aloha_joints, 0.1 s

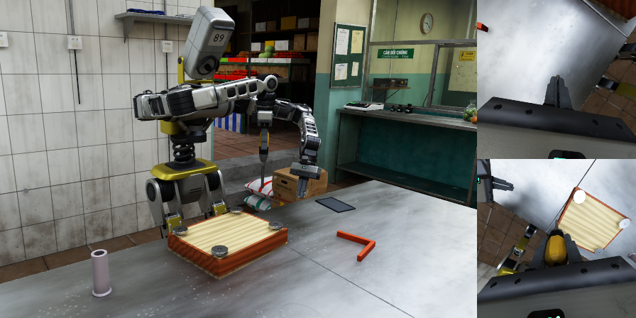R joints 98 9 -81 85 -83 101 33, 423 24 315, 0 1 -100, 71 -71 -1, 31. L joints 65 64 -85 106 -93 58 -34, 420 232 88, 10 -35 -93, -96 -30 1, 2. Torso joints 427. Base. Camera 1338 -854 587, -74 62 -25, 64 77 2
[1.128, 1.118, -1.491, 1.848, -1.626, 1.006, -0.602, 0.01, 1.714, 0.152, -1.411, 1.480, -1.442, 1.761, 0.569, 0.28, 0.427, 0.000, 0.000, 0.000]

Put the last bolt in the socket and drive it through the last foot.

[1.065, 1.052, -1.424, 1.779, -1.397, 0.930, -0.930, 0.00, 1.715, 0.152, -1.410, 1.480, -1.440, 1.762, 0.569, 0.00, 0.427, 0.000, 0.000, 0.000]
